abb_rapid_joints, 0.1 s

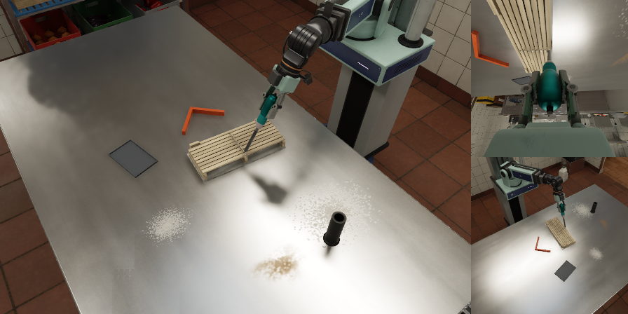R joints -20 98 19 19 -12 -75 27, 613 158 203, 45 -6 -89, 11 99 -1, 34. Torso joints 605. Base. Camera 1202 821 987, -38 -54 -75, -82 58 0
MoveAbsJ [-20.0,98.3,18.7,18.8,-11.9,-74.8,26.9], vmax, fine, tool0;
g_MoveTo 33.9;
Set_torso [605.0];
Set_base [0.0,0.0,0.0];

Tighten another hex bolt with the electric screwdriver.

MoveAbsJ [-17.1,100.3,40.7,40.6,-7.5,-82.6,23.4], vmax, fine, tool0;
g_MoveTo 24.1;
